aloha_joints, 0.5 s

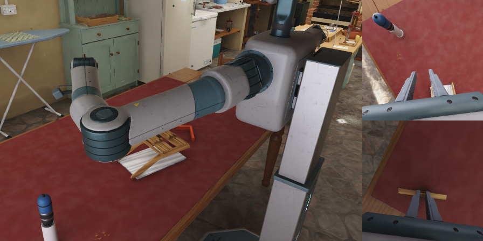R joints 62 92 -107 87 -86 46 -120, 314 -731 778, -1 0 -100, 92 39 -1, 17. L joints 62 77 -58 117 86 -96 112, 472 468 1017, 0 1 -100, 96 -28 0, 39. Torso joints 772. Camera -262 1065 1594, 48 -75 -46, -82 -56 6
[1.075, 1.340, -1.020, 2.050, 1.498, -1.682, 1.963, 0.31, 1.083, 1.610, -1.862, 1.523, -1.499, 0.795, -2.091, 0.13, 0.772]

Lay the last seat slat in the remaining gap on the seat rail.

[1.074, 1.342, -1.020, 2.051, 1.498, -1.681, 1.962, 0.31, 1.108, 1.659, -1.809, 1.617, -1.559, 0.872, -2.075, 0.09, 0.772]
